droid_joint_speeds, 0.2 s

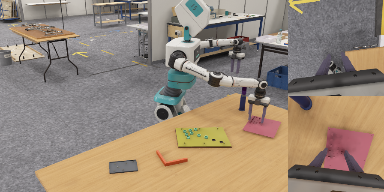R joints 76 20 -81 48 -102 84 -51, 613 -214 32, 0 0 -100, 98 -20 0, 72. L joints 65 74 -55 110 -93 102 -86, 400 391 168, 0 0 -100, 87 -50 0, 44. Torso joints 332. Base. Camera 576 -2079 925, -36 85 -38, 93 38 -2

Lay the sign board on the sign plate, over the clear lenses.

[-0.03, -0.02, -0.01, -0.03, -0.01, -0.03, -0.01, 0.44, 0.00, 0.00, 0.00, 0.00, 0.00, 0.00, 0.00, 0.66, 0.000, 0.000, 0.000, 0.00]
